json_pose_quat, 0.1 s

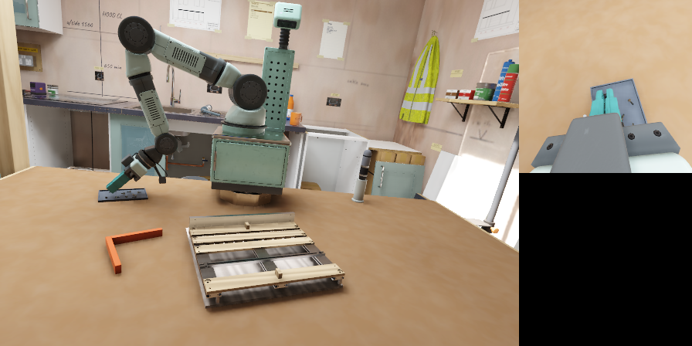R 116 -437 797, 26 -69 -68, -94 -35 0, 6. Camera 1062 -43 1160, -96 8 -27, 5 99 11
{"arm": {"position": [0.116, -0.437, 0.797], "rotation": [0.229, 0.752, -0.523, 0.331], "gripper": 0.006}}

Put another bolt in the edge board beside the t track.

{"arm": {"position": [0.154, -0.408, 0.805], "rotation": [0.203, 0.766, -0.537, 0.290], "gripper": 0.000}}
